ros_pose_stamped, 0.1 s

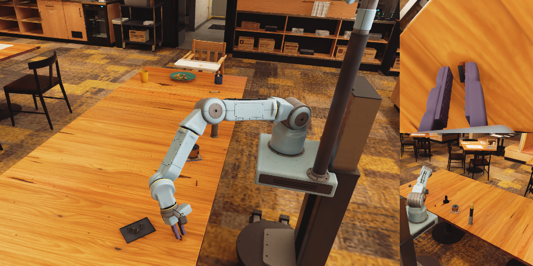R 428 501 27, -40 23 -89, 50 86 0, 16. Base. Camera 223 1225 881, 17 -85 -49, -97 -22 4
pose: {position: {x: 0.4278, y: 0.5010, z: 0.0269}, orientation: {x: -0.254, y: -0.938, z: -0.061, w: 0.228}}
gripper: {position: 0.0160}
base: {forward: 0.0000, left: 0.0000, turn_left: 0.000}

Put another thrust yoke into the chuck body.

pose: {position: {x: 0.4243, y: 0.5031, z: 0.0286}, orientation: {x: -0.259, y: -0.953, z: -0.038, w: 0.151}}
